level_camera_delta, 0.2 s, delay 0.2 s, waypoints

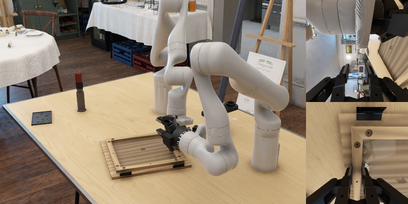R 74 779 1455, -4 99 12, -96 0 -26, 19. L 20 629 1322, -56 0 83, 0 100 0, 38. Camera 821, -1 37 93, 100 2 0

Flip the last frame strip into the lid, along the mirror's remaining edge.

R500504500499501500481 L500500500
